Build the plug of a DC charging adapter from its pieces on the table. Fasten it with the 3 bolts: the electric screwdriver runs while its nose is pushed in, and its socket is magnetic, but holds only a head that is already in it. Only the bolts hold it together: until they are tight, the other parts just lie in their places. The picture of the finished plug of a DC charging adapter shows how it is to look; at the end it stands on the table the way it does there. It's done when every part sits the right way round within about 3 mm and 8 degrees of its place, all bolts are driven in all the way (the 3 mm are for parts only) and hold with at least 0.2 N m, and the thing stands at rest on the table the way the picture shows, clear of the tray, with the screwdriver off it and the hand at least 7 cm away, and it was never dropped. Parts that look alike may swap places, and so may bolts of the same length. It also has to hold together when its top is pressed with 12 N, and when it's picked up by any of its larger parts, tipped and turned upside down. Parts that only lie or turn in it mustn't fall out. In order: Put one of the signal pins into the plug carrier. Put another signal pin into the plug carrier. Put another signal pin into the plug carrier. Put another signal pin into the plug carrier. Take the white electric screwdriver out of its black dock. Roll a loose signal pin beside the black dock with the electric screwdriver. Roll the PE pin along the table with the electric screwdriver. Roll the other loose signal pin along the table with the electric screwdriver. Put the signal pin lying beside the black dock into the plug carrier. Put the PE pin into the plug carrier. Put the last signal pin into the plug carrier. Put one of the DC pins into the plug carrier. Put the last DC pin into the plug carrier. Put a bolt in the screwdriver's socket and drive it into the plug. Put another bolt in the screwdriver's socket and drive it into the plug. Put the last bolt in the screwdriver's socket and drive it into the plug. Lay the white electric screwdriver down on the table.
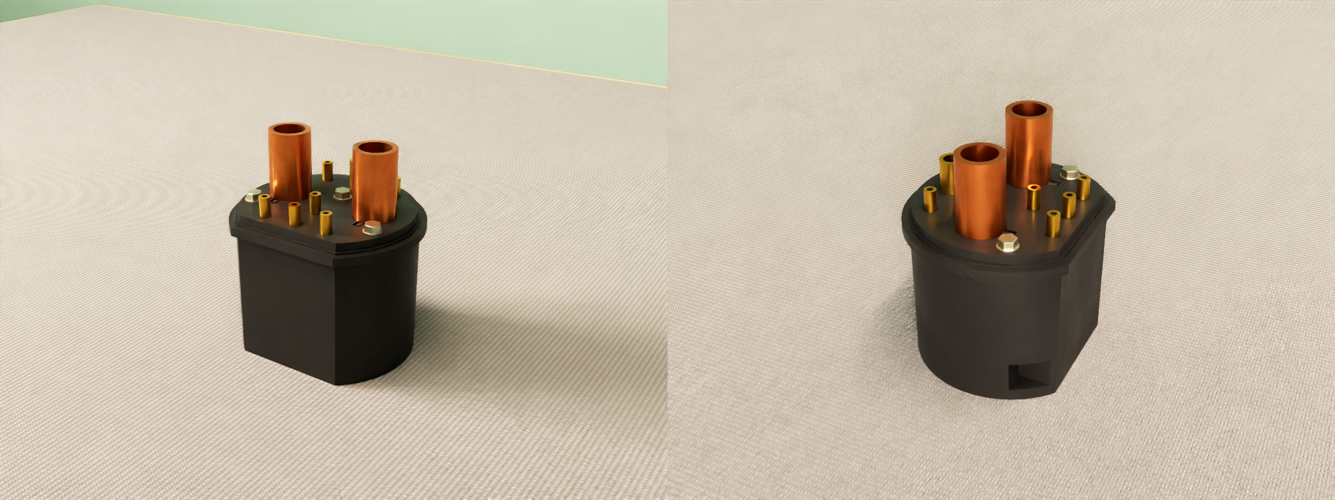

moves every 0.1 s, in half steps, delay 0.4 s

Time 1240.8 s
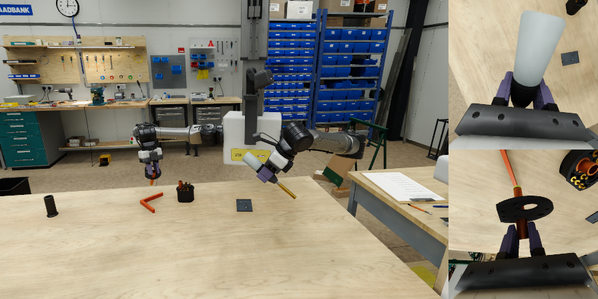C519 R415621527514598484577499564020e382592611 L528591454447582523537498593038e617575489

R531502501499462498500
R531502501499462498500
R530500500499462498500
R531500501499462498500
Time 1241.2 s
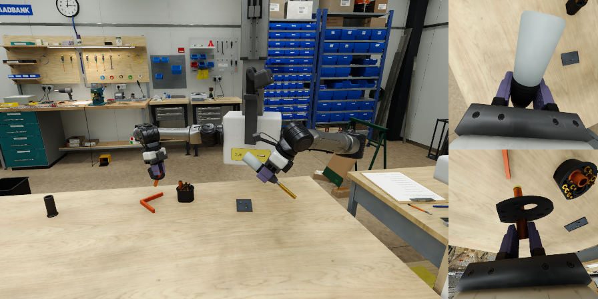C519 R422621527521597488556498583020e381592608 L528591454447582523537498593038e617575489

R531500503499462498500e499500478
R531502501501462497500
R530502500501464497500
R530502500501464497500
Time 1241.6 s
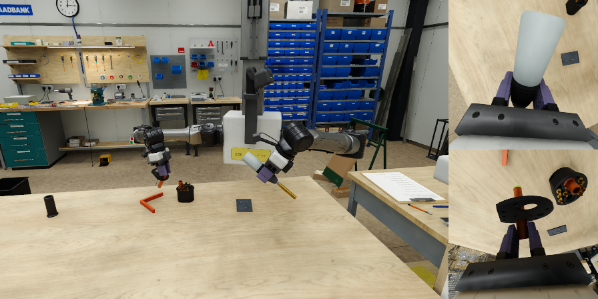C519 R428622528524597494530498595020e381594604 L528591454447582523537498593038e617575489

R530498500498462497500
R530498500500462496500e503504469
R528500501501466497500
R521500500500474500500
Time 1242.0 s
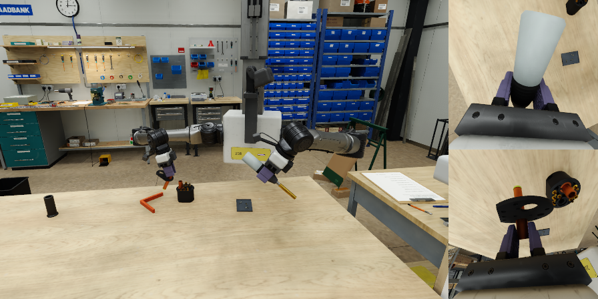C519 R435622528527596501502498600020e381595598 L528591454447582523537498593038e618574489

R514500501500482500500
R507498501500490500500 L500496500
hold
hold
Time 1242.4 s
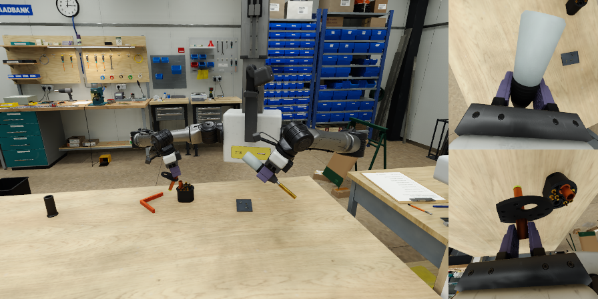C519 R442622529528596509476498597020e382596591 L528591454447582523537498593038e618573489

hold
hold
hold
hold
hold
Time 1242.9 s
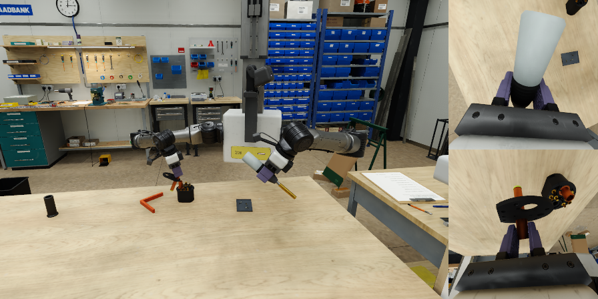C519 R443622529527596510470498595020e382598588 L528591454447582523537498593038e618574489

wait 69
R502498508501500497500
R505498520502500492500
R510498543506500483500
R518498565509500475500
R523498581512500468500
R524496585513498465500
R524498583513498465500
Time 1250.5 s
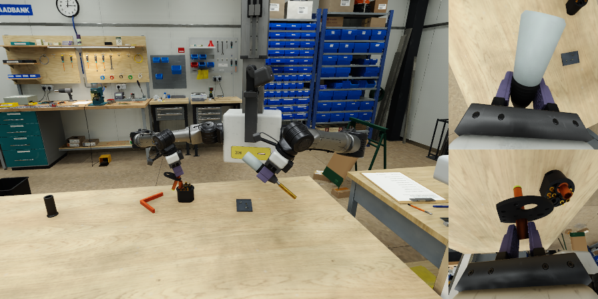C519 R444622532532594511470499595020e382597591 L529591454447582523537498593037e618574489

R520504576512500468500
R512520555509500479500
R506538527506500490500
R501542506503500496500
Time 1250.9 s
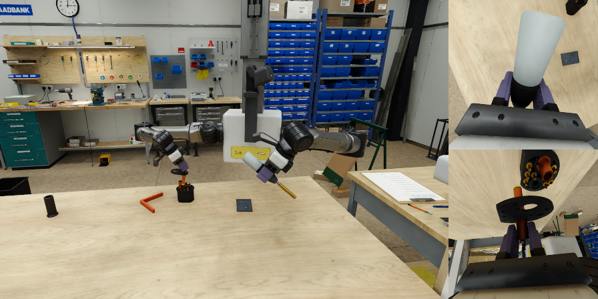C519 R449622549553583519468498595020e381591608 L528591454447582523537498593037e618574489

R501534497
R499524498
R498518501
R497512499
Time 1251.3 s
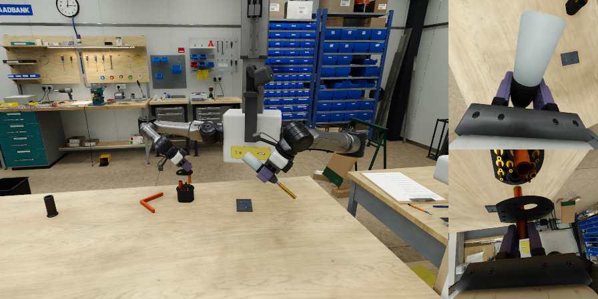C519 R452628559563574524468497595020e384584620 L528591454447582523537498593037e618574489

R499504498
hold
hold
hold
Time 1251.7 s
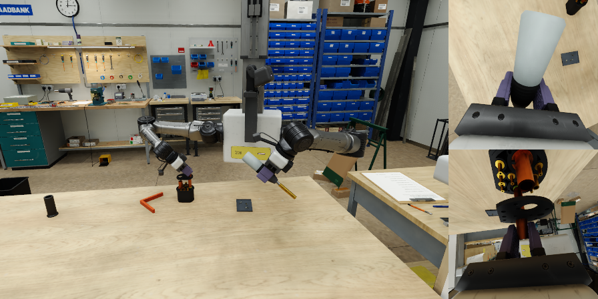C519 R452633559563574523468497595020e383585620 L528591454447582523537498593037e618574489

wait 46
R497500499
hold
hold
hold
hold
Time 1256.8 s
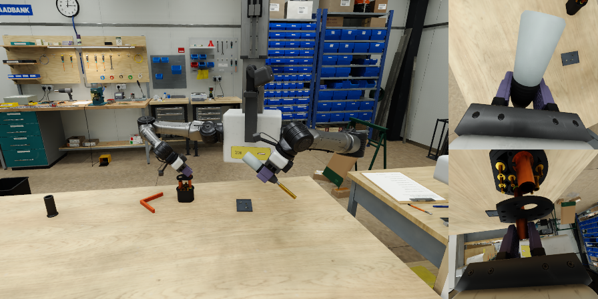C519 R452633559563574523468497595020e383585619 L528591454447582523537498593037e618574489

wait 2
R500500500
R500502500
R500504500499498498500
R499504498
R497506499500500500500
R500508500
R500508500
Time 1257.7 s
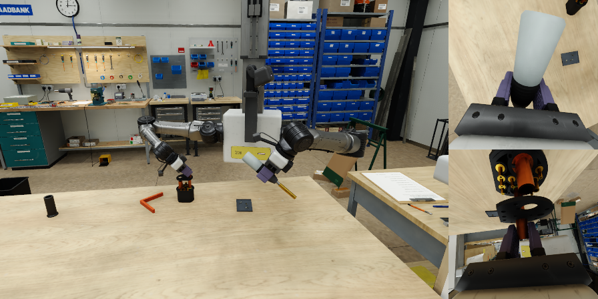C519 R452634559563574523468497595020e383585620 L528591454447582523537498593037e618574489

R500508500
R500510500
R500510500
R500510500
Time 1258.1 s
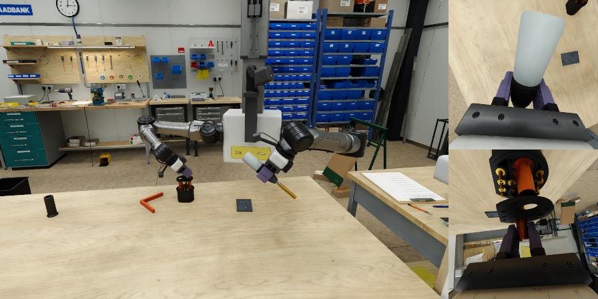C519 R451635559563574524468498595020e383585619 L528591454447582523537498593037e618574489

R500512500
R500512500
R500510500
R502508499
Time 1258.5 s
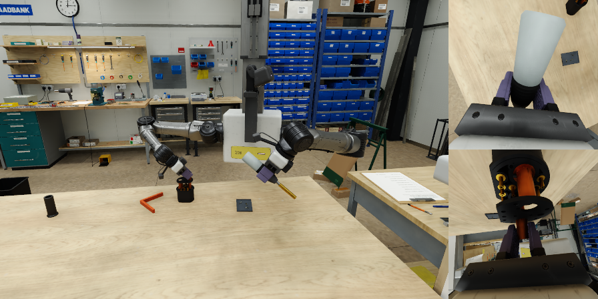C519 R451638559563574523468498595020e383585619 L528591454447582523537498593037e618574489

R502508499
R500510500
R500510500
R500508500
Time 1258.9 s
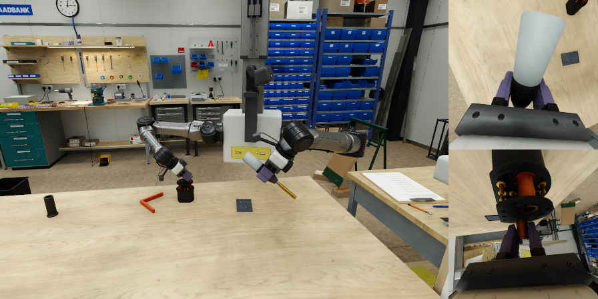C519 R451640559563574523467498595020e383586618 L528591454447582523537498593037e618574489

R500508500
R499510498
R499512498
R499512498
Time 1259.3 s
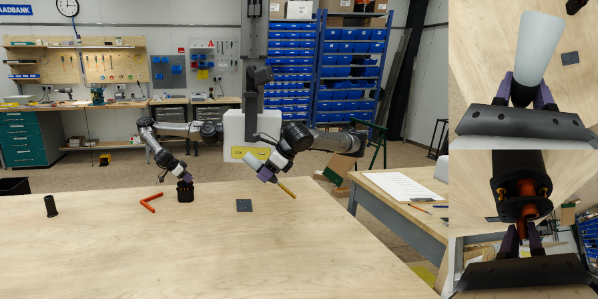C519 R452642559563574523467498595020e383586618 L528591454447582523537498593037e618574489

R499510498
R499508498
R499508498
R499508498
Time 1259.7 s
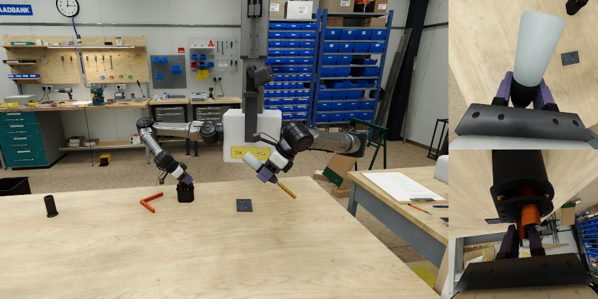C519 R451645559564574524468498595020e383587617 L528591454447582523537498593037e618574489

R499498498
hold
hold
L499496498
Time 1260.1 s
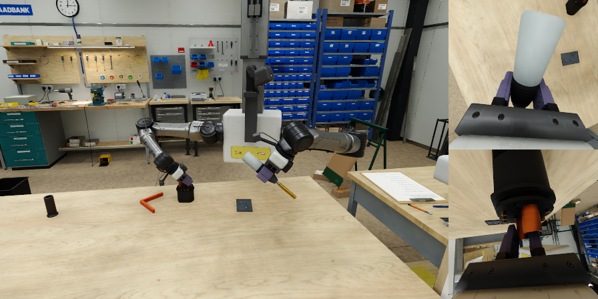C519 R451646559564573524467498594020e383588617 L528591454447582523537498593037e618574489

hold
hold
hold
hold
R500500500
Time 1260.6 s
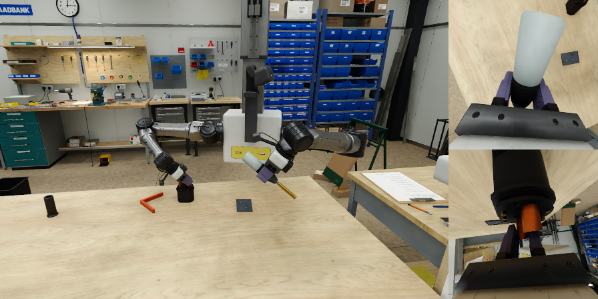C519 R451646559563574524467498595020e383588617 L528591454447582523537498593037e618574489

R500502500498498501500
R500502500500496500500
R499502498500494500500
R499502498500498500500
hold
R499500498500504500500
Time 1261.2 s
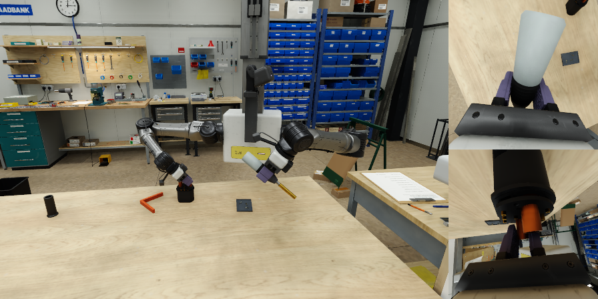C519 R451646559563574524467498594020e383588617 L528591454447582523537498593037e618574489

R499500498500504500500
R499500498500504500500
R499500498500506500500
hold
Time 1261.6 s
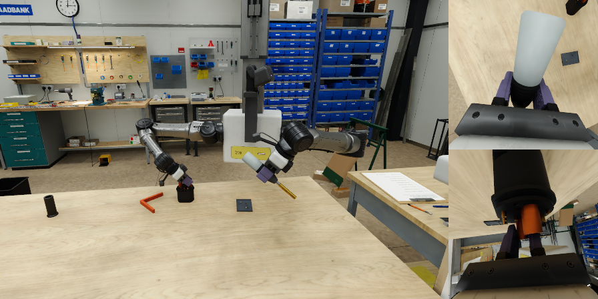C519 R451647559563574525466498594020e382588616 L528591454447582523537498593037e618574489

R500502500500504500500
hold
R500502500500498500500
R500502500500496500500
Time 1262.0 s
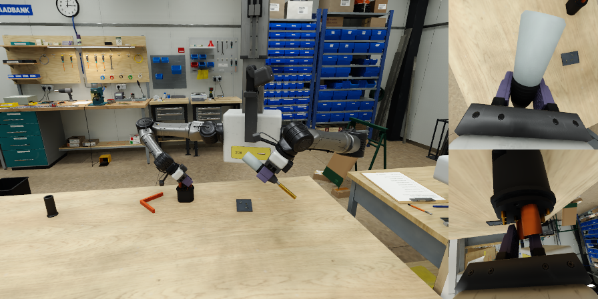C519 R451647559564574522469498595020e383588617 L528591454447582523537498593037e618574489

R500500500500496500500
R500500500
hold
hold
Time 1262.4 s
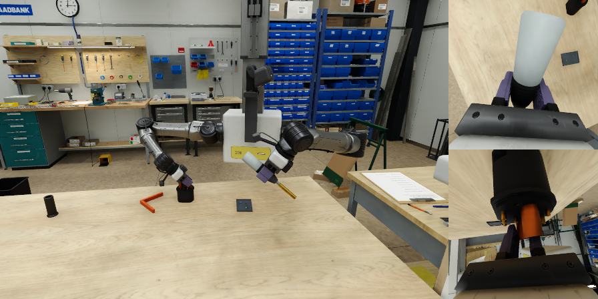C519 R451648559564574522469498595020e383587617 L528591454447582523537498593037e618574489

hold
Re499492494
Le500500500
hold
L500498500
hold
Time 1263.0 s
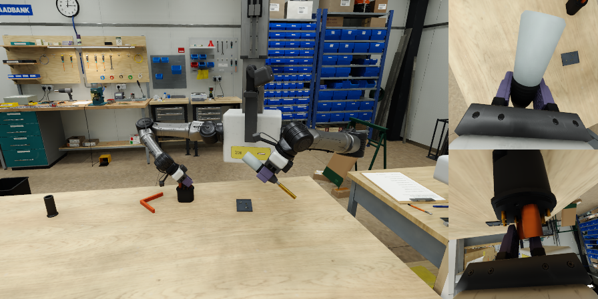C519 R451648559563574523468498595020e383588617 L528591454447582523537498593037e618574489

hold
hold
hold
R499498498
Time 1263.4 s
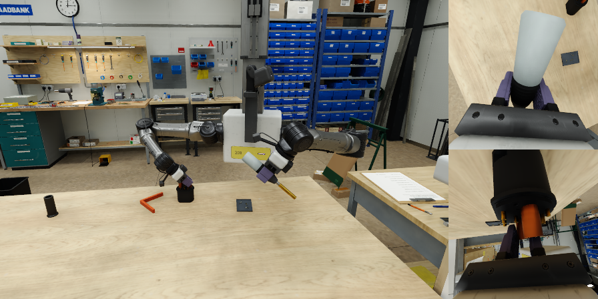C519 R451648559564574523468498595020e383588617 L528591454447582523537498593037e618574489

hold
hold
hold
hold
hold
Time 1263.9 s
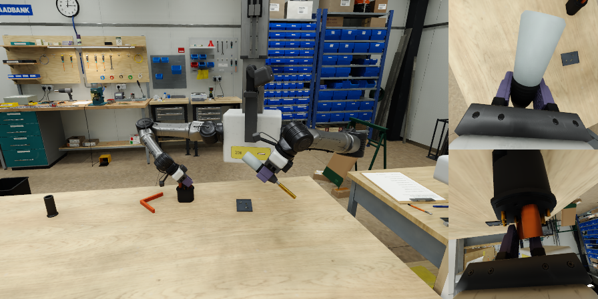C519 R451648559564574523468498595020e383588617 L528591454447582523537498593037e617574489

hold
R500500500500500500514
R500500500500500500504
hold
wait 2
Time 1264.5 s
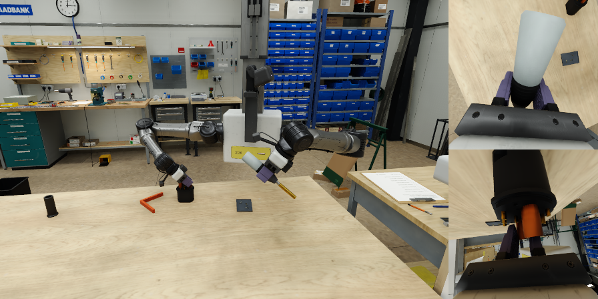C519 R451648559564574523468498595020e383588616 L528591454447582523537498593037e617574489

hold
hold
hold
hold
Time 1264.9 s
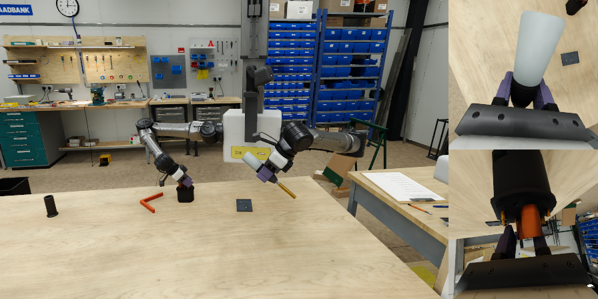C519 R451648559564574523468498595034e383588616 L528591454447582523537498593037e617574489

hold
hold
hold
hold
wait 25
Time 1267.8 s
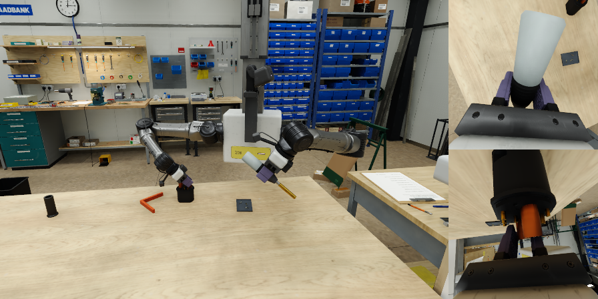C519 R451648559564574523468498595024e383588617 L528591454447582523537498593037e617574489

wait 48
R499494498
R501484497
R499472498
R496462497
R489454497
R480450493
R477456492
R483470494
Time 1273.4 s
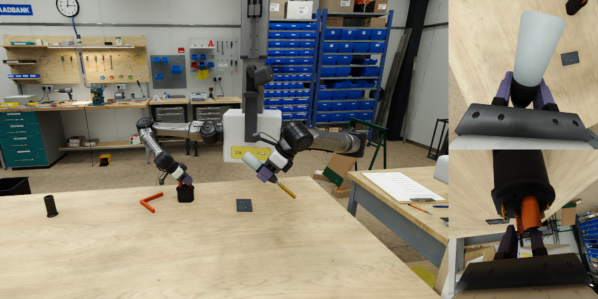C519 R451644559564574523468498595024e383587617 L528591454447582523537498593037e617574489

R491484496
hold
hold
hold
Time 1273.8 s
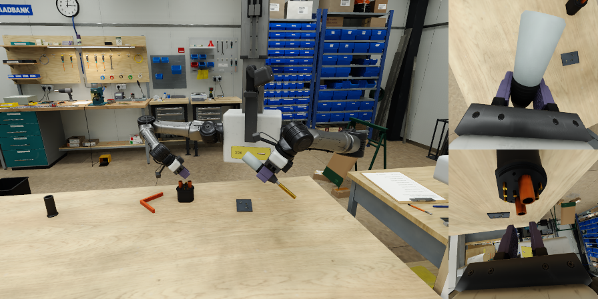C519 R448634558563574523468498595024e384584620 L528591454447582523537498593037e618574489

hold
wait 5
R499498498
R499492498 L499490498
R500480500e500482500 L499478498e500480500
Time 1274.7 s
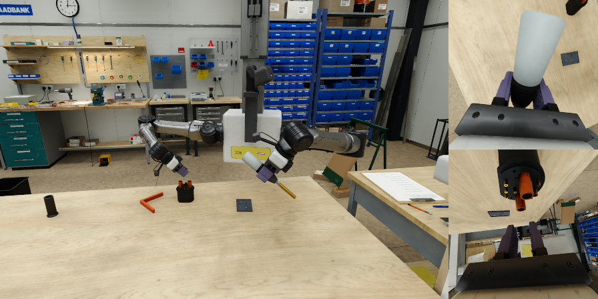C519 R447632557564574523468498595024e384583621 L528591454447582523537498593037e617574489

R500468500e500466500 L500464500e502464499
R501458497e499454498 L502454499e503454501
R501450497e499448498 L502448499e500448500
R500440500e500438500 L502438499e500440500
R500434500e500432500 L500432500e500434500
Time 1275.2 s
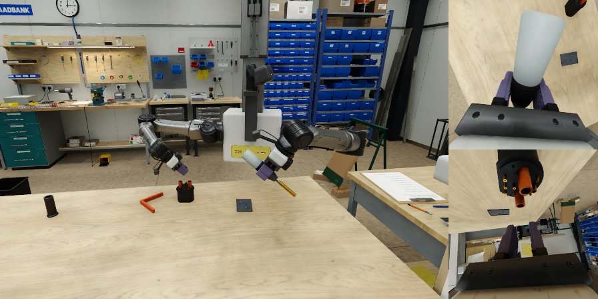C519 R447629558564574523468498595024e384582621 L528588454447582523537498593037e617572489

R500432500e499432498 L499428498e501430497
R500432500e497432499 L499428498e503428496
R500434500e497432499 L500432500e504430495
R500438500e495436498 L502436499e505436493
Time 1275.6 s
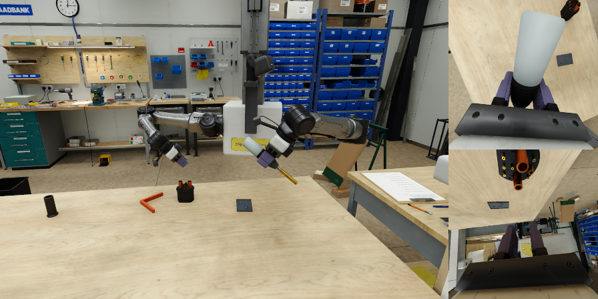C519 R447617557563574523468498595024e384571621 L528576454447582523537498593037e617561489

R499444498e494444497 L502442499e507444492
R499452498e494454497 L501450497e508450489
R500464500e492464498 L499462498e508460489
R500478500e492476498 L500476500e508474489
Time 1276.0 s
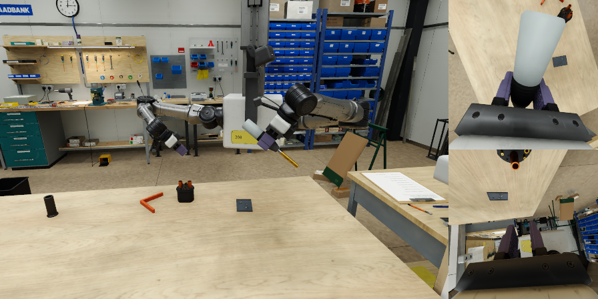C519 R447603557563574523468498595024e384556621 L528561454447582523537498593037e617546490

Le509488491
R500498500e495498498
Le503500496
hold
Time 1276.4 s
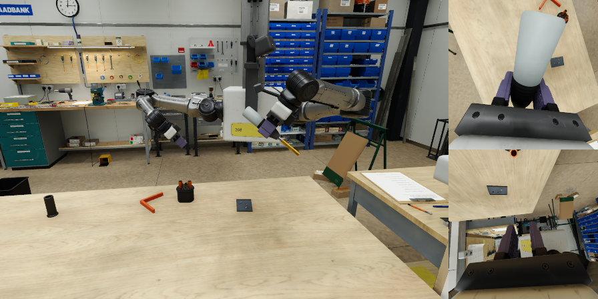C519 R447593557563574523468498595024e384546621 L528552454447582522537498593037e616536490

hold
hold
hold
hold
